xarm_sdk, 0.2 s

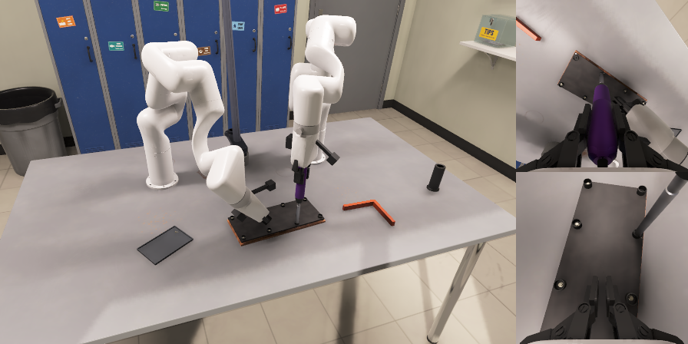R 441 -33 44, -16 59 -79, 97 26 0, 10. L 473 76 216, 1 0 -100, 65 -76 1, 30. Camera 1318 -363 816, -80 28 -54, 32 95 2
right.set_servo_cartesian([441.1, -32.5, 44.1, -179.9, -38.0, 105.0])
right.set_gripper_position(97)
left.set_servo_cartesian([473.2, 76.4, 216.2, 179.3, -0.4, 40.3])
left.set_gripper_position(283)

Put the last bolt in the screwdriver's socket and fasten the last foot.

right.set_servo_cartesian([441.0, -32.6, 40.1, -179.9, -37.8, 105.0])
right.set_gripper_position(96)
left.set_servo_cartesian([473.2, 76.4, 220.7, 179.4, -0.3, 40.3])
left.set_gripper_position(0)
